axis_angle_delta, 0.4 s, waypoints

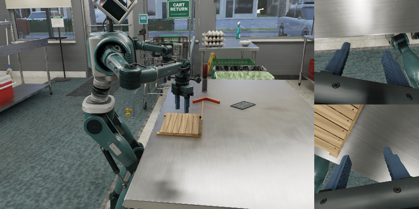R 373 -336 172, 0 1 -100, 50 -87 -1, 56. L 373 335 154, 0 0 -100, -50 -86 0, 56. Base. Camera 171 -1631 631, 6 95 -32, 100 -7 -2

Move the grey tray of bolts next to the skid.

right position: 0.0 0.1 0.0; rotation: -0.94 0.31 0.13 0.1
left position: 0.0 0.1 -0.1; rotation: -1.00 0.07 0.04 0.1
base: 1.4 3.8 10.9
